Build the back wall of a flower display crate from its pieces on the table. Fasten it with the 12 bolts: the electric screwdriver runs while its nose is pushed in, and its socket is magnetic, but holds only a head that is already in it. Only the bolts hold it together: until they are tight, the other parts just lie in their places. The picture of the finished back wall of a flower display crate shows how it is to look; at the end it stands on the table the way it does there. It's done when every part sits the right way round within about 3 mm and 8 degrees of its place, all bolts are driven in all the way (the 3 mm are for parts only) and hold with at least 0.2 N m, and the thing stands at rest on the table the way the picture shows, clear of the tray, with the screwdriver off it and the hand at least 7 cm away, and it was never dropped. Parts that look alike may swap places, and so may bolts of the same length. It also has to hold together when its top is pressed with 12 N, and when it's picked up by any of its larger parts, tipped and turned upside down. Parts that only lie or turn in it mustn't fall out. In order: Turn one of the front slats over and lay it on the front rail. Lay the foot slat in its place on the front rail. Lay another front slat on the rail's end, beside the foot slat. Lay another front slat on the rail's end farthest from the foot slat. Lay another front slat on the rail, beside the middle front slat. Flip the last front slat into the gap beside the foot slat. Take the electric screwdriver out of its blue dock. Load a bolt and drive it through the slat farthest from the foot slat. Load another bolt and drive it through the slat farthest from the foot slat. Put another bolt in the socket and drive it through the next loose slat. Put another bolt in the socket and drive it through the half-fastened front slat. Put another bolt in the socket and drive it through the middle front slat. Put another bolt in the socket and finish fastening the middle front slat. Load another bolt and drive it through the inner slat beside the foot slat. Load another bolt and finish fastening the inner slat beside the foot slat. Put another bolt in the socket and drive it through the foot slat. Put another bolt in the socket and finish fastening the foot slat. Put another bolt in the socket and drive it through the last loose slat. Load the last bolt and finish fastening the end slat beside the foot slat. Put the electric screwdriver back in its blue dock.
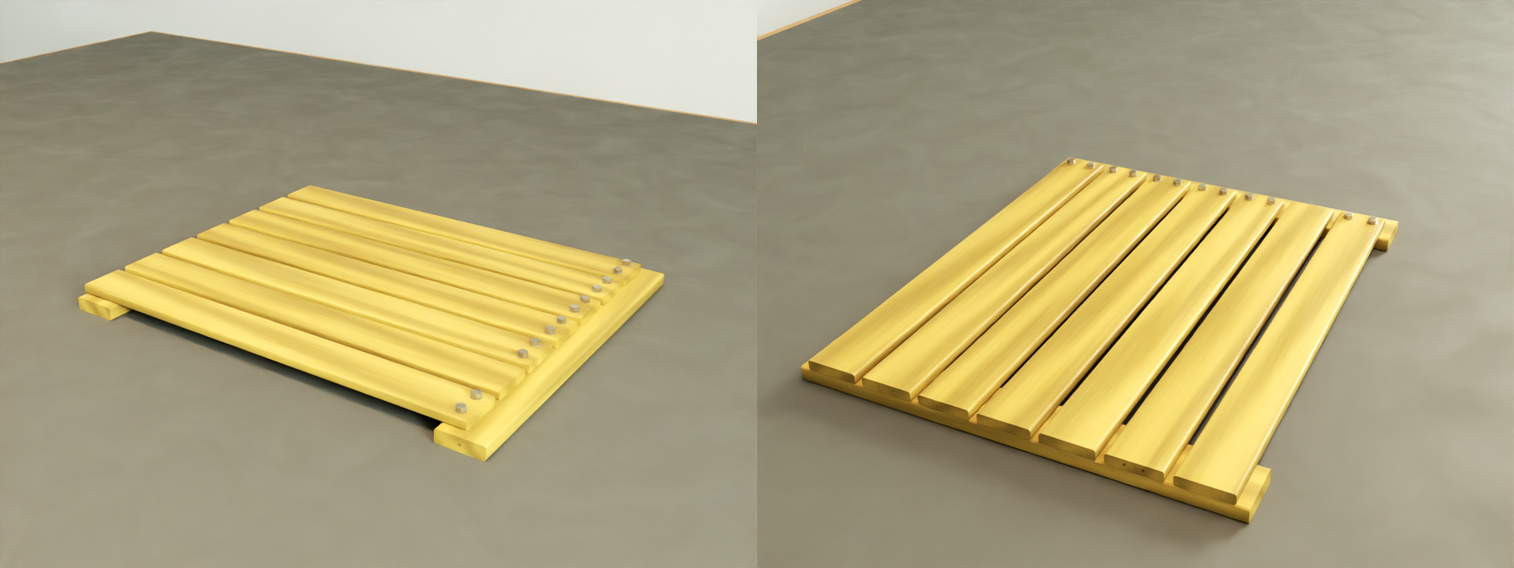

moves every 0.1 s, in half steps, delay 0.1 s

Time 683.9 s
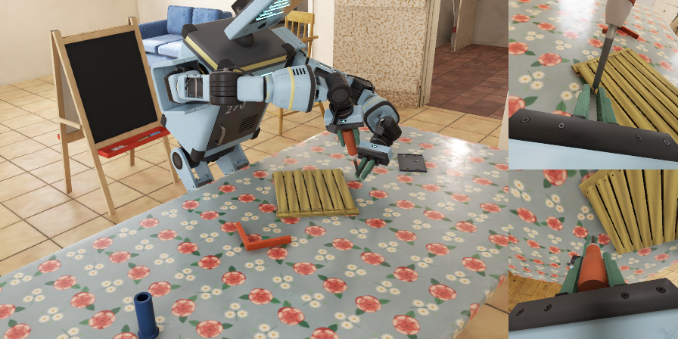C525 R570652608528590534406518529034e478599587 L580687619444549433423500564012e600649731

R497490497 L515490520504498500500
R494488496 L527488532512492503500
R485492491495500504500 L541492543524484509500
R472498482488500512500 L554500553537476514500
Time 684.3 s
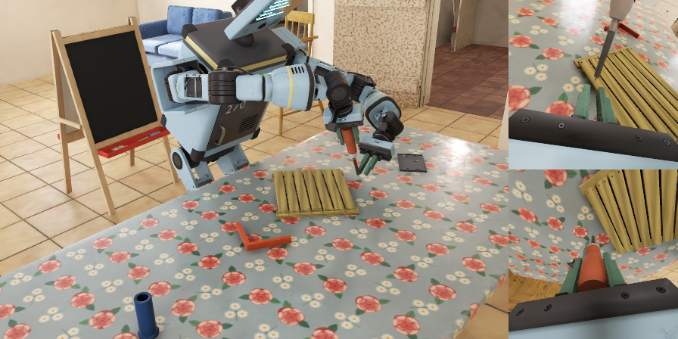C525 R568651606527591532406517529034e477597586 L586685626447554435420492559012e603644736

R457504473479500518500e491468504 L562508560549466518497
R443512464473500523500 L566512565559458520509e518444525
R437518460470500526500 L568514566561452519497
R442522462471500524500 L571514563557448516497
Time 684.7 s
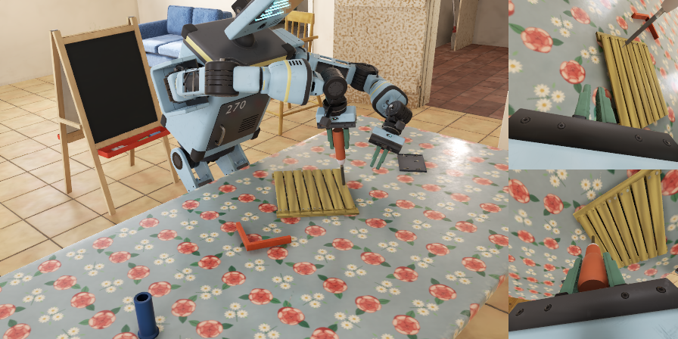C525 R557653599511598514404507527034e475590587 L600686639456571446410462523004e606634742

R456528474478500519500 L570520565557444514505
R473524483486500513500 L570516565555442511500
R485520491 L568514566553438507500
R494516496 L568512566550436504500
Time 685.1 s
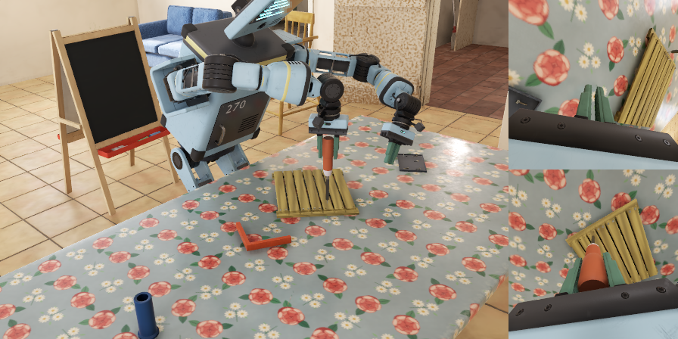C525 R550659595501600503403500526034e474589587 L615690653470588462417457466007e608626745

R498510501500500500500 L569512568546434501500e504468505
R501502502 L569514568543432499500
L571512567541430495500
L571510567538430492500
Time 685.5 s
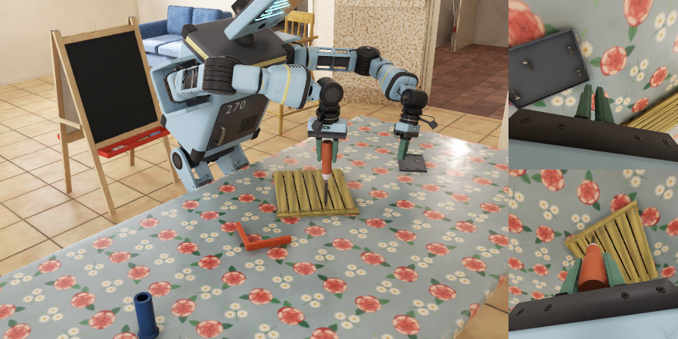C525 R550660595501600503403500526034e474590587 L631693667485597481447476419007e608621746

L564512561533434490500
L554518553527444488500
L541522539519458489500
L526526524512474493500
